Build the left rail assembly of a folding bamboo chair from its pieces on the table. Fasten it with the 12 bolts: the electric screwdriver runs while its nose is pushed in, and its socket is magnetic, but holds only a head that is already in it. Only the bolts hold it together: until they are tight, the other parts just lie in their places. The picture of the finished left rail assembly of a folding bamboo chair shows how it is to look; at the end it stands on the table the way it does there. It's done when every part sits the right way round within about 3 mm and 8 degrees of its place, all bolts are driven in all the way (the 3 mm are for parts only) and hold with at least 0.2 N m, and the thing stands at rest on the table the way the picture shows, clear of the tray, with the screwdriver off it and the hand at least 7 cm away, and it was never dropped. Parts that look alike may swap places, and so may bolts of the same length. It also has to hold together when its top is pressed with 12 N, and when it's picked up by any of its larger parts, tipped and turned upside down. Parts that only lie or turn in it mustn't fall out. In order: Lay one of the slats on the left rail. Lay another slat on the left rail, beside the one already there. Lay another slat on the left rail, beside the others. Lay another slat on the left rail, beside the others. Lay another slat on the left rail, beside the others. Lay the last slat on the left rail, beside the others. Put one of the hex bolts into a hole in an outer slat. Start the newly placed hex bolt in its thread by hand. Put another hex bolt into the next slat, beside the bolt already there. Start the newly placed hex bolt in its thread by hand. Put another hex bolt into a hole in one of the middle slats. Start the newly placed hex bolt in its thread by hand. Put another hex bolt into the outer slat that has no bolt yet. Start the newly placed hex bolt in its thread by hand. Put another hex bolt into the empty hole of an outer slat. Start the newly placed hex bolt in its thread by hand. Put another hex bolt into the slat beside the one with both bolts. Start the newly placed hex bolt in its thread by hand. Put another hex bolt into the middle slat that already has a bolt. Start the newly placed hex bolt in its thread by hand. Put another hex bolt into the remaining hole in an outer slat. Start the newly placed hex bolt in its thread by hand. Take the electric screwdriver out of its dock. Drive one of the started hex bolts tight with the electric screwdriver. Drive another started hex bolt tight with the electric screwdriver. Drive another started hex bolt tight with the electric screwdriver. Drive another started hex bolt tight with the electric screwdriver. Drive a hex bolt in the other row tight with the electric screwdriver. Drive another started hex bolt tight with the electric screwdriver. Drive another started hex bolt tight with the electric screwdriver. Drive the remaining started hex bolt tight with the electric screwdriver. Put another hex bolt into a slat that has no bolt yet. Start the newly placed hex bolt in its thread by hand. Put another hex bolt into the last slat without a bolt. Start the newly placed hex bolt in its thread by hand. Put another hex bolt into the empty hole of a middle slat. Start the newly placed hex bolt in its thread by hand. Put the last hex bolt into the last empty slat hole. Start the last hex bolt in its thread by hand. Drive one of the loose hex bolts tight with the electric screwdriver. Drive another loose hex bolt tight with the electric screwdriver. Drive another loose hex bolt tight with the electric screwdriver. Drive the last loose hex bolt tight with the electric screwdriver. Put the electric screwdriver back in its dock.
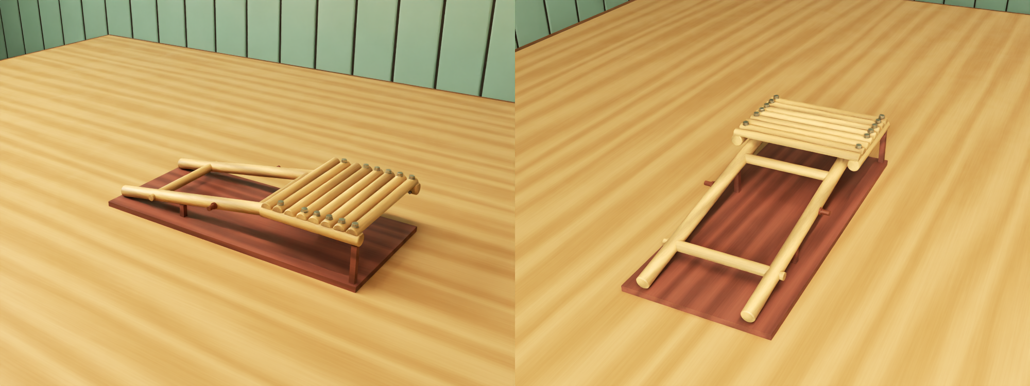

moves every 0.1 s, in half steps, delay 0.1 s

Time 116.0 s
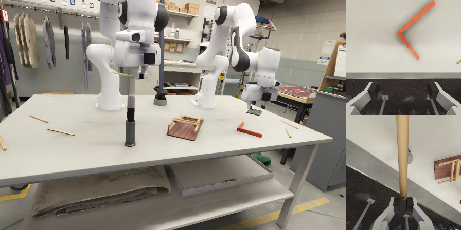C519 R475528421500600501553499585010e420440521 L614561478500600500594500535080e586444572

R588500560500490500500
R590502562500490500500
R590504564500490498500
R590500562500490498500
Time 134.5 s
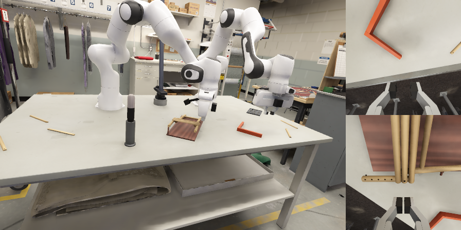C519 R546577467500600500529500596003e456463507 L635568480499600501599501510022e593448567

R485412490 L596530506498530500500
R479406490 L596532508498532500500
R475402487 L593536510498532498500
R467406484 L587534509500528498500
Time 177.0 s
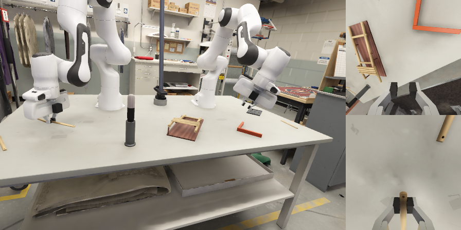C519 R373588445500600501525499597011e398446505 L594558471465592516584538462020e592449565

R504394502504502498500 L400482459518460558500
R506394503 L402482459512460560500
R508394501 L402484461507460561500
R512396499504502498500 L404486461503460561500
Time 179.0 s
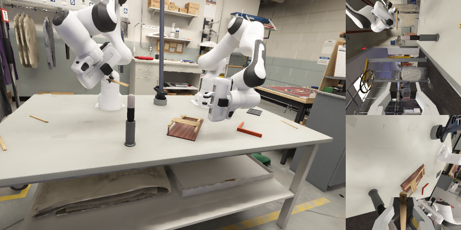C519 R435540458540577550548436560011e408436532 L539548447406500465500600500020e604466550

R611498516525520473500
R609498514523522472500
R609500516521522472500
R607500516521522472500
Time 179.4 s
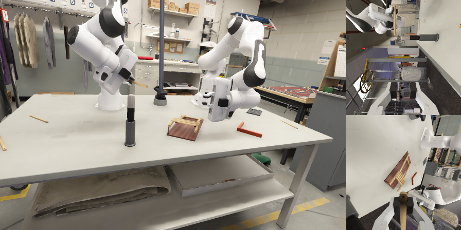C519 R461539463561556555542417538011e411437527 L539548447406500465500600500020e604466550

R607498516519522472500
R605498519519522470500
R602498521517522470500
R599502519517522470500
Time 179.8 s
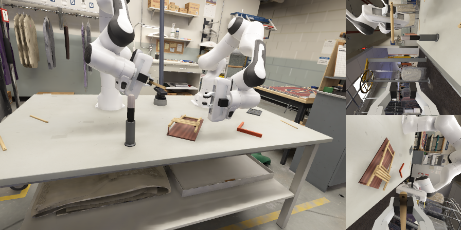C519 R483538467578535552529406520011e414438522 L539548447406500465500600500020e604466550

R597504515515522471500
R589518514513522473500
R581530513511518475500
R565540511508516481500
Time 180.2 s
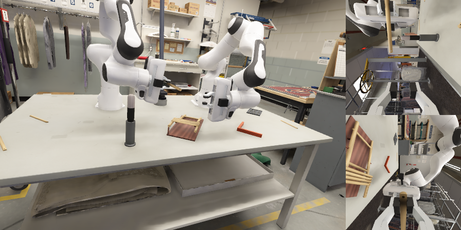C519 R502539470589513543512401506011e420441516 L539548447406500465500600500020e604466550

R549540509506512485500
R532534505503508490500
R520528502503506494500
R510516501
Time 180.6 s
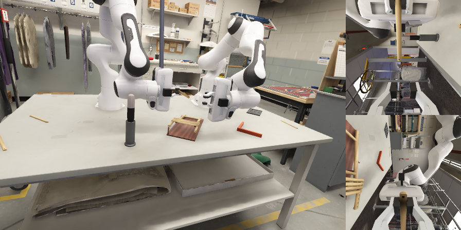C519 R513547472593501536500400501011e425447507 L539548447406500465500600500020e604466550

hold
hold
hold
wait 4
L498500500500500500503
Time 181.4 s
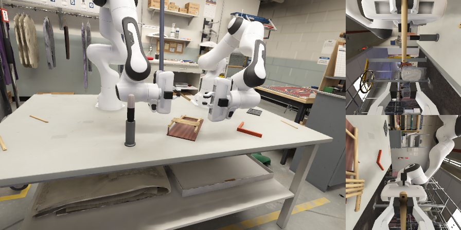C519 R514549472594500535500400500011e426448505 L539548447406500465500600500020e604466550

L494500497
L488502497
L480502496500500498495
L473500493500500496500
L465500490501500494500
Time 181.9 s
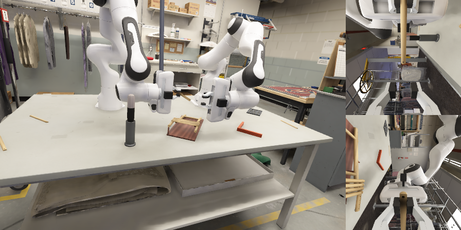C519 R514549472594500535500400500011e426448505 L537549447406500465500600500023e603467549

L465502488503500494500
L467502490503500494500
L473500491
L479500494
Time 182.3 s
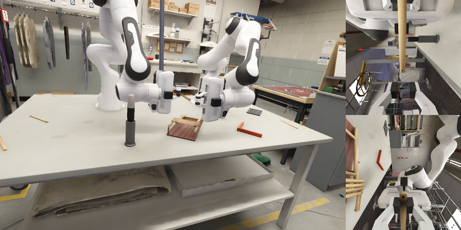C519 R514549472594500535500400500011e426448505 L530549444406504466504600501018e600467547

L484500496
L490500497
hold
hold
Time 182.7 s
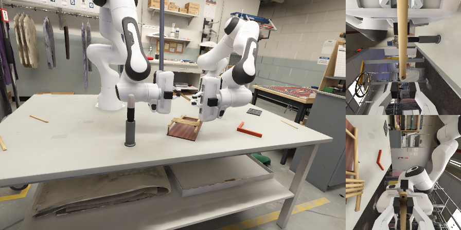C519 R514549472594500535500400500011e426448505 L526549443406505465505600501018e599468546

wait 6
L498500500
hold
L496500498
L496500498
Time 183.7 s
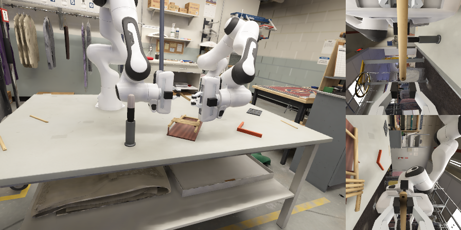C519 R514549472594500535500400500011e426448505 L526549443406505465505600501018e598468546

L492500497
L492500497
L492500499
L496500498
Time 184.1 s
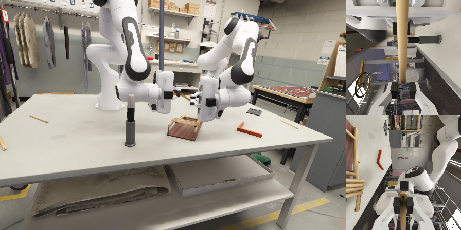C519 R514549472594500535500400500011e426448505 L524549443406505465505600501018e598468545

hold
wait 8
L498498500
hold
hold
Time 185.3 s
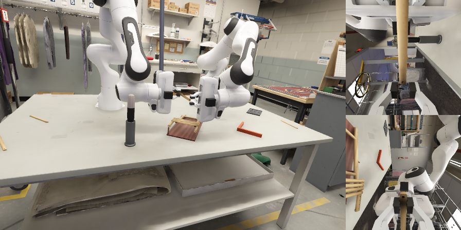C519 R514549472594500535500400500011e426448505 L524549442406505465505600501018e598468545

hold
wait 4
L500498500500502500495
hold
L500500500500500500496
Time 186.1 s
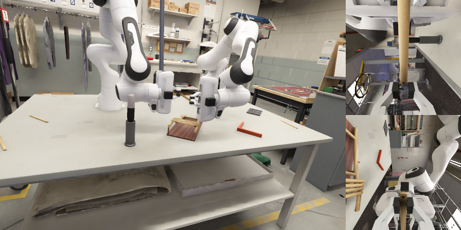C519 R514549472594500535500400500011e426448505 L524549442406505466505600501013e598468545

L500500500500500500496
L500500500500500500497
hold
L500500500500500500497
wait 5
R500500500500500500509
hold
hold
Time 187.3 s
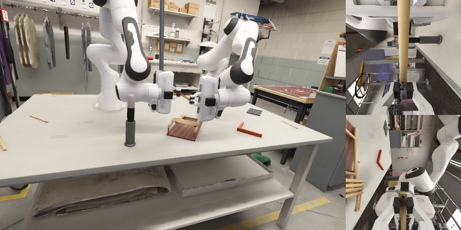C519 R514549472594500535499400500011e426448505 L524549442406505466505600501010e598468545

hold
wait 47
R496500498 L502500500
R487500493500500502500 L506498503
R473500487499500506500 L510498505
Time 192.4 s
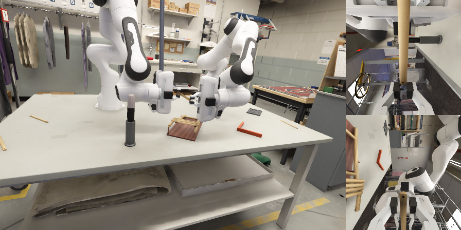C519 R514549472594500535499400500020e426448505 L524549442406505466505600501010e598468545

R458500483497500512500 L512500505
R440502479492500521500 L513506509504502498500
R427502472489500529500 L510514515511504495500
R417498467486498537500 L505524525519506490500
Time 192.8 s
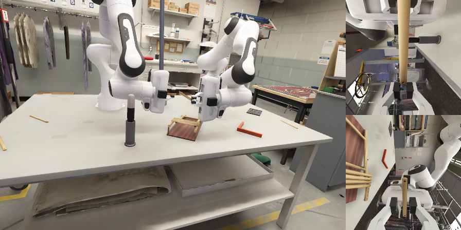C519 R506549469594509534508400503020e423445508 L526549444406506466505600502010e598467546

R417492469486498541500 L498536534530510483500
R429474472486500539500 L497548542541514476500
R446458478489500531500 L499558546550514467500
R462438480491498523500 L499562548555512460500
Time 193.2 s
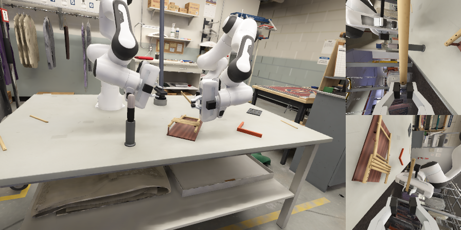C519 R489547463588536532533407512020e417439520 L526556450406522476517596522010e595465548

R470430479494498521500 L503556543556508452500
R473430471491500523500 L512546539554502447500
R468442460489500527500 L520530534548496443500
R456458445486498535500 L527520527542490442500
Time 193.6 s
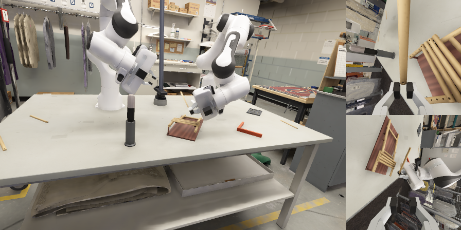C519 R482534458580552530548414518020e412436534 L527568460417556497545570556010e586461549

R443476433485498545500 L532512518535484439500
R432492422482500550500 L535508510527478439500
R425500415480500554500 L534504502519472438500
R423502413480500556500 L535506494511464437500
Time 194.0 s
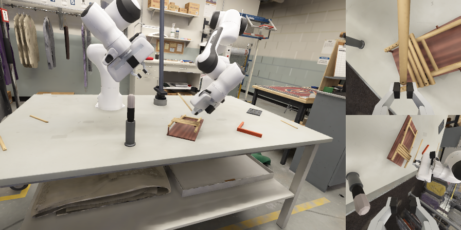C519 R471528444561576523571435526020e411436536 L534571464446584509558529576010e576456553

R429500416480500556500 L530508485504462440500
R432502418480500554500 L524514482498464445500
R438504425482498550500 L520518482493468453500
R447504436485498543500 L512520483490474465500
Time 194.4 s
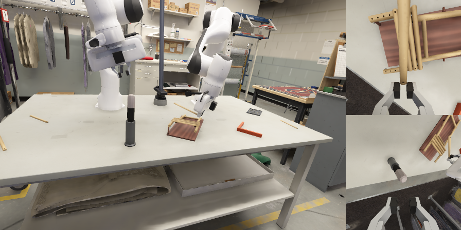C519 R455528427527596510590471533020e412437529 L541573462483598506541502591010e566455555

R459502451488500533500 L507518487491484475500
R471500467491500523500 L505516492496492485500
R484500482495500513500 L502510496497496494500
L500506498
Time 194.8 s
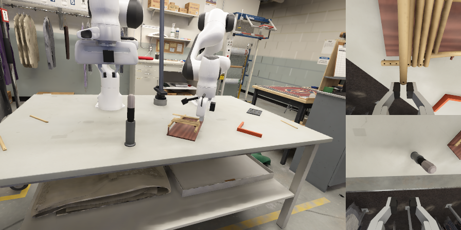C519 R446528416503600502594497535020e413438524 L543577459501600500528500596010e560457554

R500502498
hold
hold
hold
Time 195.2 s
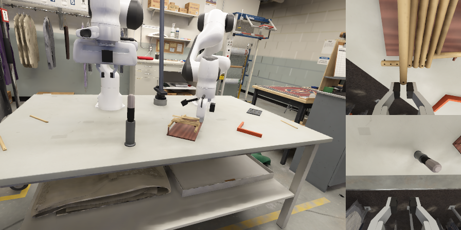C519 R446528415501600501594499535020e413438523 L543577459502600499528500596010e559458554

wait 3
L502502500
L502508500
L500516500
L500526498
L500526498
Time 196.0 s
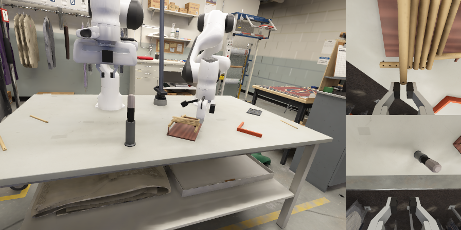C519 R446529415501600501594499535020e413438523 L543579459502600499528500596010e559458553

L500524498
L498512498
L500510500
hold
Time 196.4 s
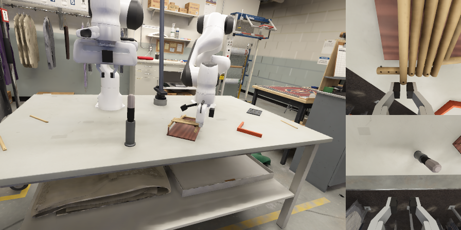C519 R446529415501600501594499535020e413438523 L543584459502600499528500596010e558461550

hold
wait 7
L500502502
L500504502
hold
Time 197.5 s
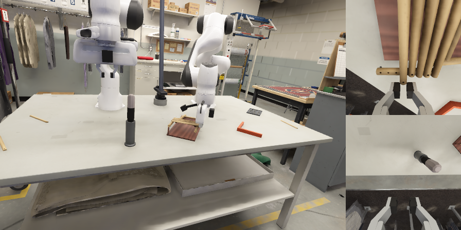C519 R446529415501600501594499535020e413438523 L543584459502600499528500596010e558461550

L498502502
L498502500
L500504500
hold
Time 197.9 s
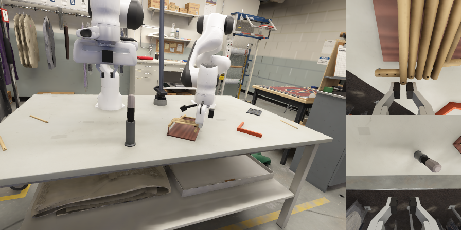C519 R446529415501600501594499535020e413438523 L543585459502600499528500596010e558461550

L500502502
L500502502
hold
L500502500
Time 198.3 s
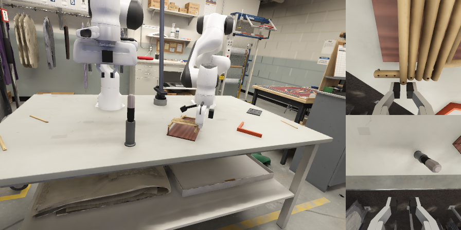C519 R446529415501600501594499535020e413438523 L543585459502600499528500596010e558461550

L500504500
hold
L500502500
hold
